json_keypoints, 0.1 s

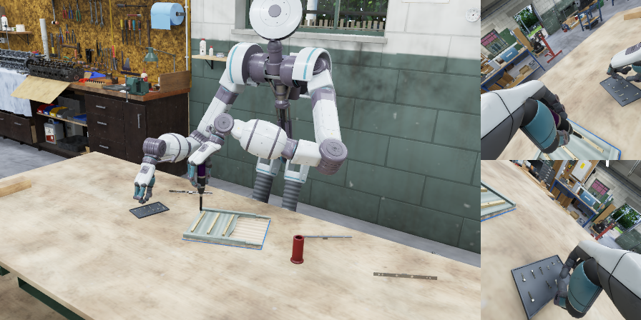R 707 -264 792, 6 -4 -100, 96 28 5, 0, tips 25 44 133, 27 73 135, 9 54 93. L 668 23 947, -3 1 -100, -98 21 4, 24, tips 21 -30 153, 34 -73 154, 10 -75 155. Base. Camera 1916 1054 1608, -78 -53 -33, -56 82 3
{"right": {"points": [699.2, -259.7, 911.4, 697.2, -267.3, 791.2, 716.4, -261.6, 792.2], "thumb": [24.5, 44.2, 133.4], "index": [27.2, 72.9, 135.3], "middle": [8.9, 54.1, 92.6]}, "left": {"points": [671.6, 21.3, 1067.3, 646.1, 27.3, 948.2, 688.9, 18.1, 946.6], "thumb": [20.7, -30.0, 152.6], "index": [33.5, -73.4, 154.1], "middle": [10.2, -74.9, 154.7]}, "base": [0.0, 0.0, 0.000]}

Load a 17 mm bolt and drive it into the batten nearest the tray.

{"right": {"points": [709.2, -278.3, 901.6, 700.6, -281.7, 781.6, 720.1, -277.3, 781.7], "index": [26.8, 73.2, 134.8], "middle": [8.9, 54.2, 92.7]}, "left": {"points": [671.5, 21.2, 1068.6, 653.3, 25.6, 949.3, 681.0, 19.6, 948.2], "thumb": [24.4, -66.1, 140.6], "index": [30.5, -57.9, 148.1], "middle": [7.6, -55.5, 145.1]}, "base": [0.0, 0.1, 0.000]}
